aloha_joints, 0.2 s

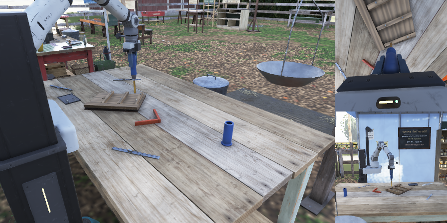R joints 64 48 72 0 59 -95, 354 -592 252, 0 0 -100, 52 -86 0, 32. Torso joints 585. Base. Camera -785 11 578, 72 -53 -44, -59 -80 0
[1.112, 0.844, 1.264, 0.006, 1.030, -1.657, 0.29, 0.585, 0.000, 0.000, 0.000]

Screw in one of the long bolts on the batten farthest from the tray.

[1.111, 0.845, 1.264, 0.006, 1.030, -1.657, 0.00, 0.585, 0.000, 0.000, 0.000]
